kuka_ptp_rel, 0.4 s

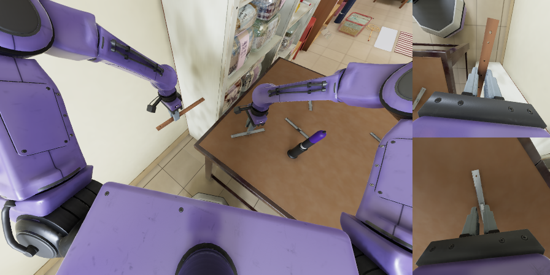R joints 124 10 29 93 -30 -52 123, 519 -127 65, 0 0 -100, 91 41 0, 15. L joints 143 12 10 108 -14 -45 -4, 480 231 114, -1 0 -100, 61 79 0, 18. Torso joints 703. Base. Camera 114 12 640, 47 9 -88, 19 -98 0

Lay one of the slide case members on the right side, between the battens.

R: PTP_REL {A1 -4.38, A2 -0.13, A3 -0.86, A4 -2.41, A5 -2.62, A6 2.56, A7 -0.85}
L: PTP_REL {A1 0.11, A2 0.06, A3 -0.03, A4 0.09, A5 -0.01, A6 0.00, A7 -0.03}
L: GRIP(0.0)
